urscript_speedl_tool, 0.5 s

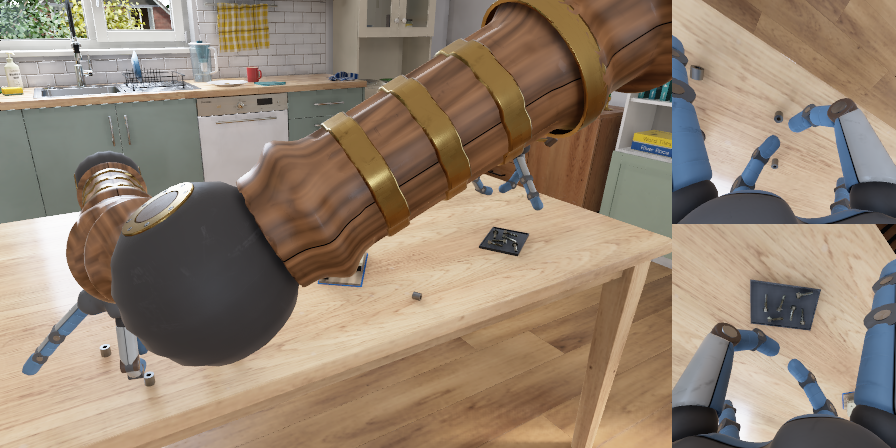R 404 395 1176, 0 100 0, -93 0 -38, 24, tips 0 -22 163, 144 0 159, 0 22 163, -144 0 160. L -294 475 609, 0 100 0, 25 0 -97, 25, tips 0 22 163, 146 0 158, 0 -22 163, -146 0 158. Base. Camera 524, 0 38 93, 100 0 0

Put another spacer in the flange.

speedl(in_tool([0.000, 0.000, 0.000, 0.00, 0.00, 0.00]), a=5) # right
rq_move(224) # right
set_thumb([0.000, 0.000, 0.000]) # right
set_index([0.000, 0.000, 0.000]) # right
set_middle([0.000, 0.000, 0.000]) # right
set_ring([0.000, 0.000, 0.000]) # right
speedl(in_tool([0.013, -0.013, 0.042, 0.00, 0.00, 0.00]), a=5) # left
rq_move(223) # left
set_thumb([0.000, 0.000, 0.000]) # left
set_index([0.000, 0.000, 0.000]) # left
set_middle([0.000, 0.000, 0.000]) # left
set_ring([0.000, 0.000, 0.000]) # left
set_base([0.000, 0.000, 0.000])
